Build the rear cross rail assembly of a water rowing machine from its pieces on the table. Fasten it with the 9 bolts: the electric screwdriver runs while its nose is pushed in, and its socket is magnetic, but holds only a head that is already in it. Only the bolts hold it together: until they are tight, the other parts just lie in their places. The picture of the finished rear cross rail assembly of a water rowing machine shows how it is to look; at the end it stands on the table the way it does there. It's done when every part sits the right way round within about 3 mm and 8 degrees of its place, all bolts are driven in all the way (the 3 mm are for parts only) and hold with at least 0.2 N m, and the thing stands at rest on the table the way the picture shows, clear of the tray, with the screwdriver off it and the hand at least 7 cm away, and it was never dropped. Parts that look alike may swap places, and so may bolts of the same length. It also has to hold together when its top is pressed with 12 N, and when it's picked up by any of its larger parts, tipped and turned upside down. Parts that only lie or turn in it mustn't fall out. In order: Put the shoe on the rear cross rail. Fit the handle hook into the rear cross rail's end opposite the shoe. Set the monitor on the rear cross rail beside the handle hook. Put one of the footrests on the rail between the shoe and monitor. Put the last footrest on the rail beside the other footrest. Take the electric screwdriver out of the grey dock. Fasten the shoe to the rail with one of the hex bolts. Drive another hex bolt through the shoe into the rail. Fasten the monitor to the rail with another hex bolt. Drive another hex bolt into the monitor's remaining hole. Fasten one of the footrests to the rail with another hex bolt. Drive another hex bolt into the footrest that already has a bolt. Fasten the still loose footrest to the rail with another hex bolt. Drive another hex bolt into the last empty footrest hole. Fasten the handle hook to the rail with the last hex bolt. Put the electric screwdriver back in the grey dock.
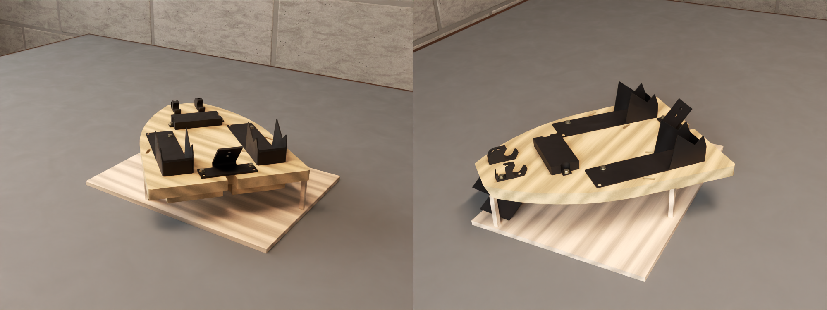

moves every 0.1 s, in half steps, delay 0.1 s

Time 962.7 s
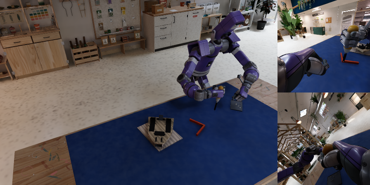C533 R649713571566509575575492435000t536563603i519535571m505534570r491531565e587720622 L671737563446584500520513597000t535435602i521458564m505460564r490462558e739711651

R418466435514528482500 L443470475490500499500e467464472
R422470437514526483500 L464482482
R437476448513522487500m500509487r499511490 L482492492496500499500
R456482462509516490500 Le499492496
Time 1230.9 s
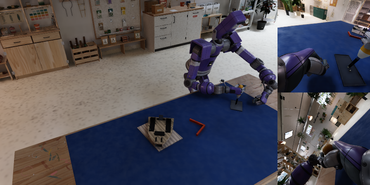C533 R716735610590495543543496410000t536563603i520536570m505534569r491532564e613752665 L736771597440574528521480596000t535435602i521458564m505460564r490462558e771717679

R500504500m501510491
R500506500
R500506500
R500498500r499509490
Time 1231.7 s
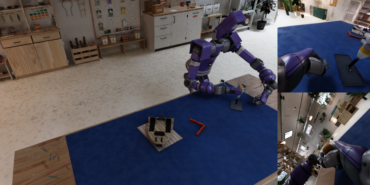C533 R717736610590495543543496410000t536563603i520535570m506534569r491532563e613752665 L736771597440574529521480596000t535435602i521458564m505460564r490462558e771717679

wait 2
R500500500
hold
R497502501
R496502501
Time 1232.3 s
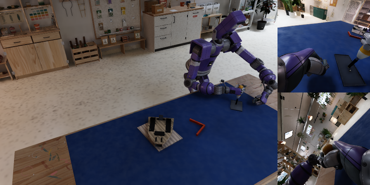C533 R717736610590495543543496410000t536563603i520536570m505534569r491532564e613753665 L736771597440574528521480596000t535435602i521458564m505460564r490462558e771717679

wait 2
Rr499509489
Ri501508486
hold
R502500501m501510491
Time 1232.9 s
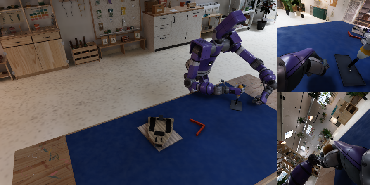C533 R716736610590496543543496410000t536563603i520535570m505534569r491532564e612752665 L736771597440574528521480596000t535435602i521458564m505460564r490462558e771717679

hold
R503500499
hold
hold
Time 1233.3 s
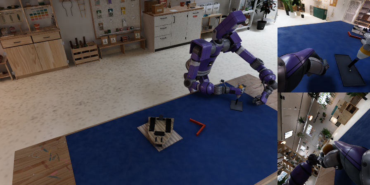C533 R717736610590496543543496410000t536563603i520535570m506534569r491532564e613752665 L736771597440574528521480596000t535435602i521458564m505460564r490462558e771717679

hold
hold
Ri501508487m500511492
R500496500
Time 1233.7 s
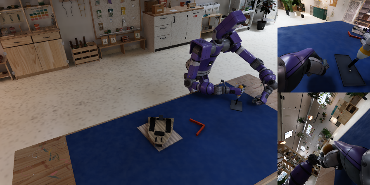C533 R717736610590496543543496410000t536563603i520535570m506534569r491532563e613753665 L736771597440574528521480596000t535435602i521458564m505460564r490462558e771717679

R500488500
R500484500m499510492
R498482499
R498484499
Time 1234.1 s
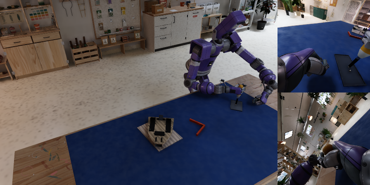C533 R717734610590495543543496410000t536563603i520535570m505534569r491532563e612752664 L736771597440574528521480596000t535435602i521458564m505460564r490462558e771717679

R500490500
hold
hold
hold
hold
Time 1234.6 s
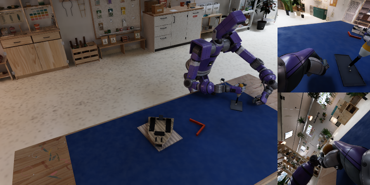C533 R716733610590495543543496410000t536563603i520535570m506534569r491532563e612752664 L736771597440574528521480596000t535435602i521458564m505460564r490462558e771717679

Rr500509489
Rm500510492
hold
hold
hold
Rm501510492
hold
hold
hold
Ri501509487r499509490
hold
Rm500510492
hold
hold
Rm499510492
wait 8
Rm500510492
hold
hold
Ri502509488
Rm501510492
hold
hold
hold
hold
hold
Ri501508487
Rm499510491
hold
hold
hold
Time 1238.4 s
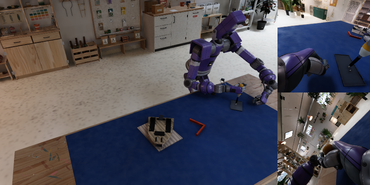C533 R716733610590495543543496410000t536563603i520536570m505534569r491532564e612752664 L736771597440574528521480596000t535435602i521458564m505460564r490462558e771717679

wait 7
R500498500
R500490500m500511492
R498484499
hold
R496498501
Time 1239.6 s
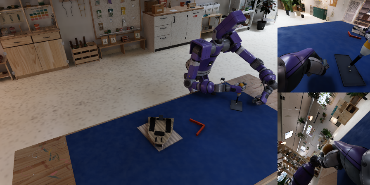C533 R716731610590495543543496410000t536563603i520536570m505534570r491532564e612752663 L736771597440574528521480596000t535435602i521458564m505460564r490462558e771717679

R496502501r500509489
hold
R500500500
hold
hold
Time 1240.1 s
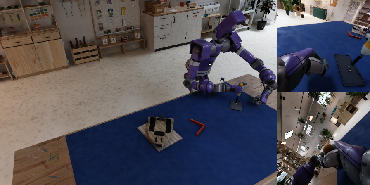C533 R716731610590495543543496410000t536563603i520536570m505534570r491532564e611752663 L736771597440574528521480596000t535435602i521458564m505460564r490462558e771717679

Rm501510491
hold
Ri501508487
hold
hold
Rm500510492
Rr499509490
hold
Rm499510492
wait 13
Rm500510492
hold
hold
hold
hold
hold
Rm501510491
hold
hold
hold
hold
hold
Rm500510492
hold
hold
Rm499510492
hold
hold
hold
hold
hold
hold
hold
hold
R501494503
R503486505
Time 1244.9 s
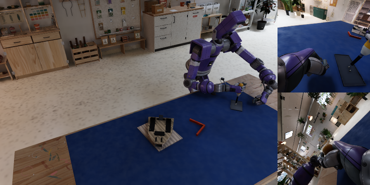C533 R716731610590495543543496410000t536563603i520536570m505534569r491532564e611752663 L736771597440574528521480596000t535435602i521458564m505460564r490462558e771717679

R507490511m500510491
R515504520r499509489
R517512520
R508508513
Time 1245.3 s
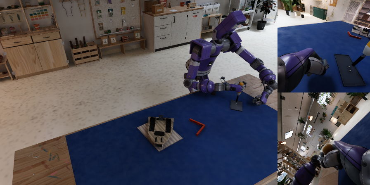C533 R717730612590495543543496410000t536563603i520536570m505534569r491532564e612752664 L736771597440574528521480596000t535435602i521458564m505460564r490462558e771717679

R501502503
hold
Rm501511492
hold
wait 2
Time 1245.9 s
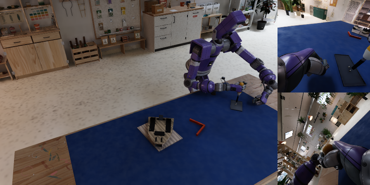C533 R719731613590495543543496410000t536563603i520535570m505534569r491532563e612752665 L736771597440574528521480596000t535435602i521458564m505460564r490462558e771717679

hold
hold
hold
Rm500510492
hold
hold
Rm499510491
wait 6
R500502500
R500506500
R500510500
R501512503m500511492
R501512503r500509490
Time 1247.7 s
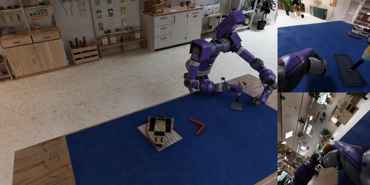C533 R719732613590495543543496410000t536563603i520535570m505534569r491532563e612752665 L736771597440574528521480596000t535435602i521458564m505460564r490462558e771717679

R500512500499498502500
R498510499
R498508499
R500506500
